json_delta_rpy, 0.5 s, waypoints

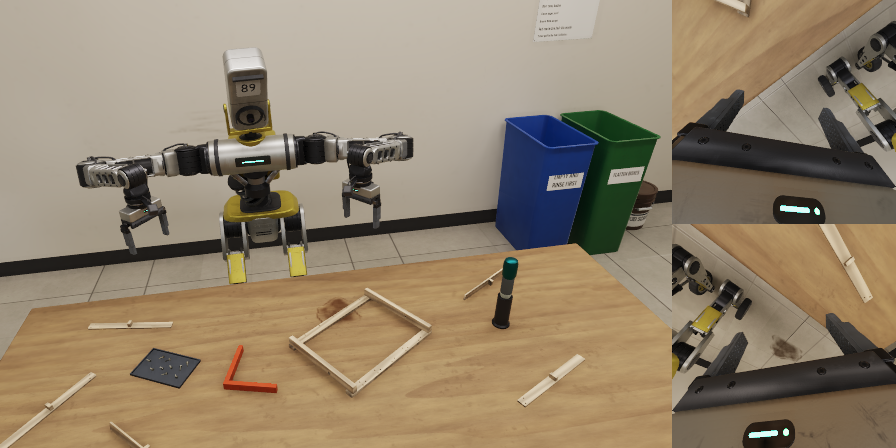R 370 -320 191, 0 1 -100, 76 -65 -1, 110. L 374 319 190, 1 0 -100, -77 -64 -1, 105. Base. Camera 1668 65 931, -86 12 -50, 15 99 -4

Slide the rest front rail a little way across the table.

{"right": {"position": {"x": 0.2, "y": 0.0, "z": -0.1}}, "left": {"position": {"x": 71.9, "y": -35.7, "z": -41.3}, "rotation": {"roll": 0.0, "pitch": 0.2, "yaw": -1.4}, "grip": 0.74}}
